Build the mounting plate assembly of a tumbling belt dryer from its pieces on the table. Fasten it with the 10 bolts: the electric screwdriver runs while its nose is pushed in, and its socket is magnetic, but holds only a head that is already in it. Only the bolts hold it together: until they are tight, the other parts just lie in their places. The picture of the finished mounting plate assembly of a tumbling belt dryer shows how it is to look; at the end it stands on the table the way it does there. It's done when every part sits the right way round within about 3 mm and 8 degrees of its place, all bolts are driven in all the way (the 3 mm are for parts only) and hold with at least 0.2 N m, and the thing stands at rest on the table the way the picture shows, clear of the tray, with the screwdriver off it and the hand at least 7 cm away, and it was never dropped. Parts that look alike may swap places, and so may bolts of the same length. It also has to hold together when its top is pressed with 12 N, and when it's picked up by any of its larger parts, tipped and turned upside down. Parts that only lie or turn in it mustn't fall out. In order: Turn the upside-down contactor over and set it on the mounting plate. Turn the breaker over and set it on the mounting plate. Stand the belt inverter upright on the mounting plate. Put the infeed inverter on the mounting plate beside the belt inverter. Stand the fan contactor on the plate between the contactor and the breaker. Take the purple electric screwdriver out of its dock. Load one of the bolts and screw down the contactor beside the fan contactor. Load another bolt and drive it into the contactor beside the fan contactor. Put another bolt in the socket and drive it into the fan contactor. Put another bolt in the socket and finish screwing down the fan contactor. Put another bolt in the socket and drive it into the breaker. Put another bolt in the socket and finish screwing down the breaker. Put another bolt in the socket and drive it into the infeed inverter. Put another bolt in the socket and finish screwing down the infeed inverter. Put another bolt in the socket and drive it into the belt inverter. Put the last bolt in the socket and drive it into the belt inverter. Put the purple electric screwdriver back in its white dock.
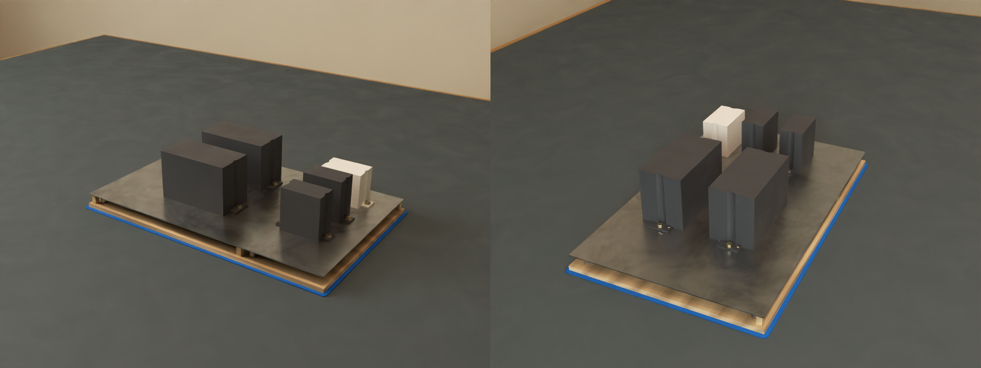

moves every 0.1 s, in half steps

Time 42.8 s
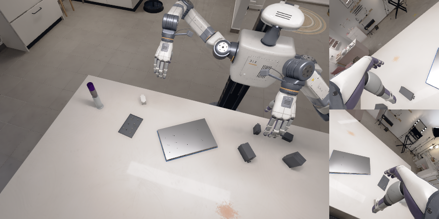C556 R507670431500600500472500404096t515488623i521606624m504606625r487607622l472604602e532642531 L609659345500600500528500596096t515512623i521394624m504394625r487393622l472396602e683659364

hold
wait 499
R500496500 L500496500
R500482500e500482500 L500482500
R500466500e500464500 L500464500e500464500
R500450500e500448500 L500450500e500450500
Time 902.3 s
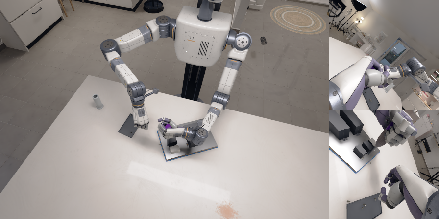C556 R475722378479597512539519410004t518533606i518561608m506543574r490540566l479539559e430668462 L499698370431497572571520568000t538435602i520464571m506466571r491471569l479472569e591722419

hold
hold
Lt497494497
hold
L500508498
hold
Lm499493482
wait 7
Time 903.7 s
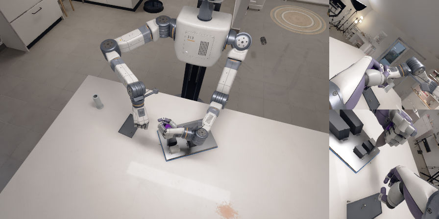C556 R475722378479597512539519410004t518533606i518561608m506543574r490540566l479539559e430668462 L499698370432497573571520568000t538435601i520464571m505466571r491471569l479472569e589722420

Le490502510
Lm500492482
hold
hold
hold
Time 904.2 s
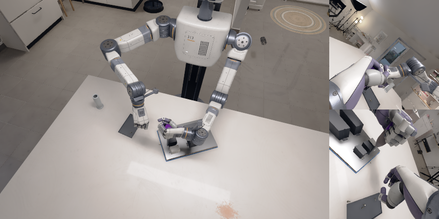C556 R475722378479597512539519410004t518533606i518561608m506543574r490540566l479539559e430668462 L499698370431497573571520568000t537435602i520464571m506466571r491471569l479472569e588722421

Lt496494497i501492484
hold
hold
hold
hold
hold
Lr498487478
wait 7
Lm500492483
hold
hold
Lt497494497
hold
hold
hold
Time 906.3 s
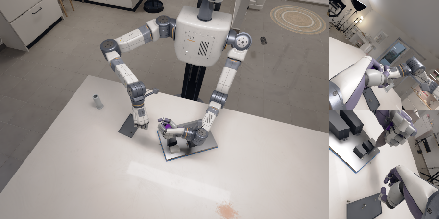C556 R474722378479597512539519410004t518533606i518561608m506543574r490540566l479539559e430668462 L499698370431497573571520568000t537435601i520464571m506466571r491471569l479472569e588722421

hold
hold
Lm499492483
Ll498488476
hold
hold
hold
hold
hold
hold
hold
hold
hold
hold
Ll499488475
hold
Lt496494496
hold
Lm500492483
hold
hold
hold
hold
hold
hold
hold
hold
Lt497495498
hold
hold
hold
hold
hold
hold
Ll499488475
hold
hold
hold
hold
hold
hold
Lr499487478
hold
hold
Lt496494497
hold
Lt497494496r498487478
hold
hold
hold
hold
Lt497495497
hold
hold
Lt497495498
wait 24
Lt496494497
hold
hold
hold
hold
hold
hold
Li501493484
hold
hold
Lr498487478
hold
Lm499492483
hold
hold
hold
hold
hold
hold
hold
hold
Lt497494496
hold
hold
hold
Lt497495497
hold
hold
Lm500492483
hold
hold
Lt497495498
hold
hold
hold
hold
Lt497495497
hold
hold
hold
hold
Li502493484
hold
hold
hold
hold
hold
hold
Li501493484
hold
Ll498488476
hold
hold
hold
R496502500 L500506500
R488502502 L500502500e508500498
R476500506 L500498498
R464500510 L498492498e514498492
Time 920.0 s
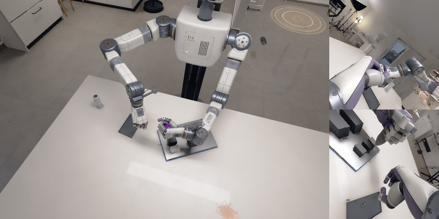C556 R472722378479597512539519410004t518533606i518561608m506543574r490540566l479539559e429667464 L499697370432497573571520567000t538435601i520464571m505466571r491471569l478472569e589721420

R458500511e484492528 L498488498
R458500511 L500484500e514496490
R466498512 L496478500l499488475e512490488
R476498512 L488474502t496495498
R486498508 L478486504e496490490
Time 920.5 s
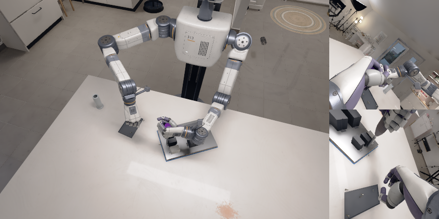C556 R463722381479597512539519410004t518533606i518561608m506543574r490540566l479539559e426666470 L498694370432496573571520568000t537435602i520464571m505466571r491471569l479472569e591720418

L468494508r499487479
L464502512e488494498
L462504518e494494498
L466508518
L474512514e498498498
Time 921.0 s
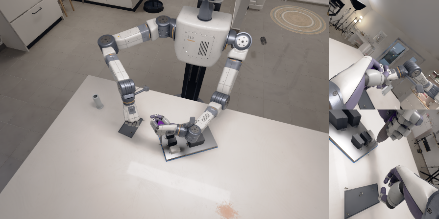C556 R462722381479597512539519410004t518533606i518561608m506543574r490540566l479539559e426666470 L489694373432496573571520568000t537435602i520464571m505466571r491471569l479472569e589719417

L482518510e504500498
L492522504e510500496
L498520504
L502514502i501492484l499487475
L502506502
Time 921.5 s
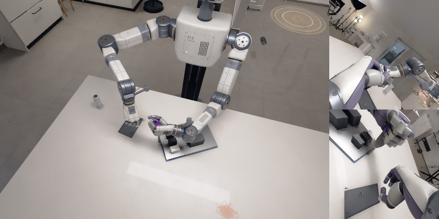C556 R462722381479597512539519410004t518533606i518561608m506543574r490540566l479539559e426666470 L486699374432496573571520568000t537435602i520464571m505466571r491471569l479472569e589719417

hold
L500500500
Lt497494497
hold
hold
Lt497494496
hold
Lr498487479
hold
hold
hold
hold
hold
Lt497495497
hold
hold
hold
hold
hold
hold
hold
Lt497495498
hold
hold
hold
hold
hold
hold
hold
Ll498488476
hold
hold
hold
hold
hold
Ll499488476
hold
Li502493484
Lr499487478
Lt497495496
hold
hold
hold
Lt497495498
hold
hold
Lr498487478
Ll499487475
Li501493484
hold
hold
hold
Lt497495498
hold
hold
hold
hold
hold
hold
hold
Lt496494497
hold
hold
Lt497494496r498487479
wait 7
L500500500l499488476
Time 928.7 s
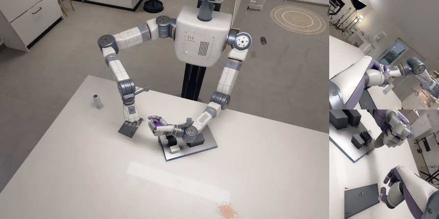C556 R462722381479597512539519410004t518533606i518561608m506543574r490540566l479539559e426666470 L487699374432496573571520568000t537435601i520464571m505466571r491471569l479472569e589719417

L502502500
L502504500
L504504502
L504504500
L504504500
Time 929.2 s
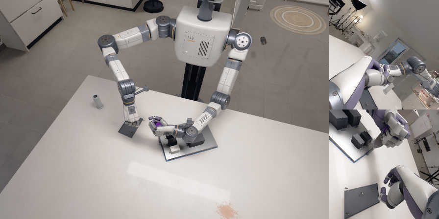C556 R462722381479597512539519410004t518533606i518561608m506543574r490540566l479539559e426666470 L487701374432496573571520568000t537435601i520464571m505466571r491471569l479472569e590719417

L502502496
L502502494t497495498
L502498494l498488476
L502498494r499487479
L502498494
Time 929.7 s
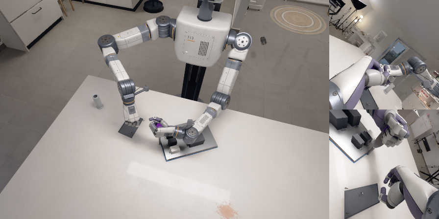C556 R462722381479597512539519410004t518533606i518561608m506543574r490540566l479539559e426666470 L488701373432496573571520568000t537435602i520464571m505466571r491471569l478472569e589719417

L502500494
L502500494
L502500494
L500498494
L500498494t497494496
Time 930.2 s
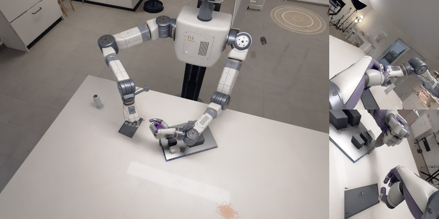C556 R462722381479597512539519410004t518533606i518561608m506543574r490540566l479539559e426666470 L488701371432496573571520568000t537435602i520464571m505466571r491471569l478472569e589718416

L498498494l499488476
L498498494
L498496494
L498498496
L496500496m500492483
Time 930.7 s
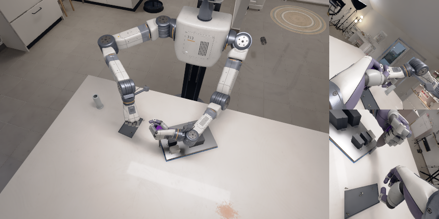C556 R462722381479597512539519410004t518533606i518561608m506543574r490540566l479539559e426666470 L488701370432496573571520568000t537435601i520464571m505466571r491471569l479472569e588717415

L494500496
L494498496e500490490
L494498496
L496498496e506490488
L496498498
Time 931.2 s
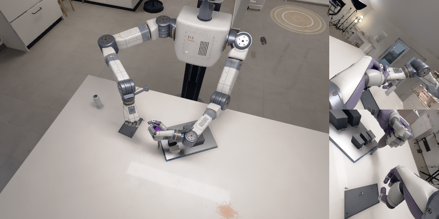C556 R462722381479597512539519410004t518533606i518561608m506543574r490540566l479539559e426666470 L486701369432496573571520568000t537435601i520464571m506466571r491471569l479472569e587715413

Lt497495498r498487478l499487475
Li501492484
hold
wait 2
L500500500
hold
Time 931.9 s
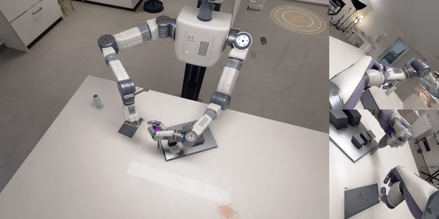C556 R462722381479597512539519410004t518533606i518561608m506543574r490540566l479539559e426666470 L486701368432496573571520568000t537435602i520464571m506466571r491471569l479472569e588714413

hold
Lt496494496
hold
hold
hold
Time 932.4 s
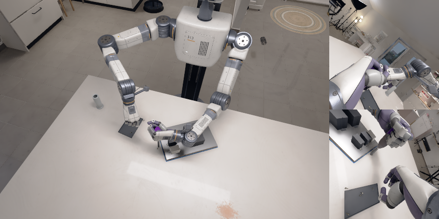C556 R462722381479597512539519410004t518533606i518561608m506543574r490540566l479539559e426666470 L486701368432496573571520568000t537435601i520464571m506466571r491471569l479472569e587714413

hold
hold
Lr498487479
hold
Lt497495498
hold
hold
hold
hold
hold
hold
hold
Ll498488476
hold
Lt497494496
hold
hold
hold
Lr499487479
Ll499487476
hold
hold
hold
hold
Lt497495498i502493484
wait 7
Lt497494496
hold
hold
hold
Lm499492483
Lr498487479
hold
hold
hold
Li501492484
hold
hold
hold
Lt498495498
hold
Lm500492483
hold
hold
hold
hold
Lt497494496
hold
hold
hold
hold
hold
Lt496495497
hold
hold
hold
hold
Lt497495498
hold
Lr498487478
hold
hold
Ll498488476
hold
hold
hold
hold
hold
hold
Ll499487476
hold
Lr499487479
hold
hold
hold
Li502493484
hold
hold
hold
hold
Lt497495496
hold
hold
hold
Lt498495498
Li501493484
hold
hold
hold
hold
Lr498487478
hold
Lt497495498
L502498500
L502498498
L504498494
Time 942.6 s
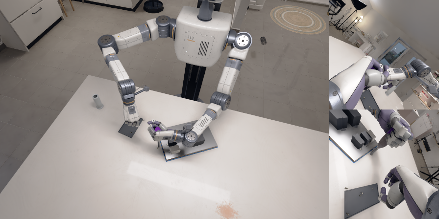C556 R462722381479597512539519410004t518533606i518561608m506543574r490540566l479539559e426666470 L486701368432496573571520568000t538435602i520464571m505466571r491471569l479472569e588714412

L504498492
L504498492
L502498492
L502498492
L500500492r498487479
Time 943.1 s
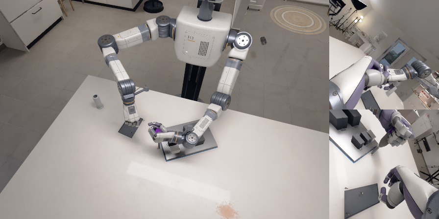C556 R462722381479597512539519410004t518533606i518561608m506543574r490540566l479539559e426666470 L487701366432496573571520568000t538435602i520464571m505466571r491471569l479472569e587713411

L498500494
L494498496t496494496
L492498498
L490496498e498490492
L490496500
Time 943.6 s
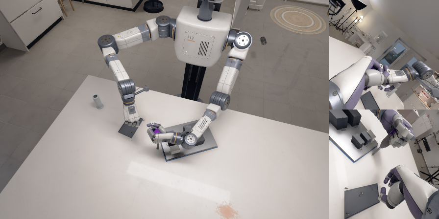C556 R462722381479597512539519410004t518533606i518561608m506543574r490540566l479539559e426666470 L485701365432496573571520568000t537435601i520464571m505466571r491471569l479472569e585711410

L490498500e502490490
L490500502
L492498502
L492498504
L492498504e500494496
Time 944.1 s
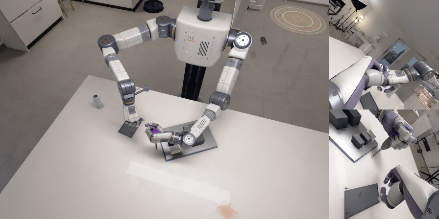C556 R462722381479597512539519410004t518533606i518561608m506543574r490540566l479539559e426666470 L483701365432496573571520568000t537434601i520464571m505466571r491471569l479472569e585709409

L492498504t497495498
L492498504e504494492
L494498504
L498494500
L500490498
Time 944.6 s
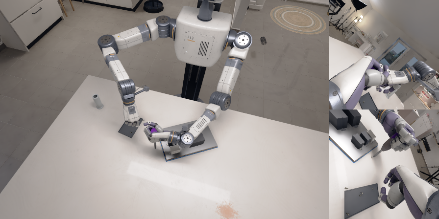C556 R462722381479597512539519410004t518533606i518561608m506543574r490540566l479539559e426666470 L481700366432496573571520568000t537435602i520464571m505466571r491471569l479472569e585708408

L502488498
L502490498
L502490498
L502490498
L502490498
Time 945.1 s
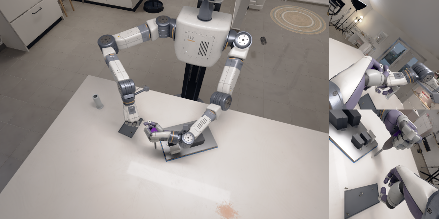C556 R462722381479597512539519410004t518533606i518561608m506543574r490540566l479539559e426666470 L482698365432496573571520568000t537435602i520464571m505466571r491471569l479472569e586708408

L502492498r499487479
hold
Lt497494496
hold
hold
hold
Lt497495497
hold
hold
hold
hold
hold
Lt497495498
hold
Lr498487479
hold
hold
hold
hold
Lm500492483
hold
hold
hold
hold
hold
hold
hold
hold
Ll498488476
Li501492484
hold
hold
hold
hold
hold
Lt497495496l499487476
hold
hold
Lt497495498
hold
hold
hold
hold
hold
Lt497495497
hold
hold
hold
hold
hold
hold
Lt497496498
hold
hold
hold
hold
hold
hold
hold
hold
hold
hold
Li502493484
hold
Lm499492483
hold
hold
hold
hold
Lm500492483
hold
hold
Lt497495498
hold
hold
hold
hold
Li501492484
hold
Lr499487478
hold
hold
hold
Lt497495497
hold
hold
hold
hold
hold
hold
hold
hold
hold
Lr498487479
hold
hold
hold
hold
hold
hold
hold
Lt497495497
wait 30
Lt497495498
hold
hold
hold
hold
hold
hold
Li502493484
hold
Lt497495497
hold
hold
hold
Lt497495497
hold
hold
hold
Ll498488476
hold
hold
hold
Li501493484
hold
hold
Ll499487476
hold
hold
hold
hold
hold
hold
hold
hold
hold
hold
hold
hold
hold
hold
hold
hold
hold
hold
Lr499487479
hold
hold
hold
hold
hold
hold
hold
hold
L500492502
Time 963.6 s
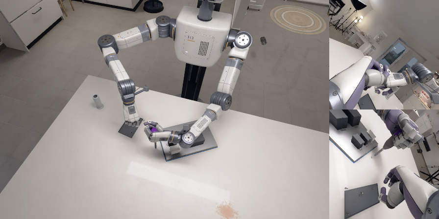C556 R462722381479597512539519410004t518533606i518561608m506543574r490540566l479539559e426666470 L482698365432496573571520568000t537435602i520464571m505466571r492471569l479472569e586708407

L500486502
L500472502
L500458502
L498444502e512486484
L498438502m500492484
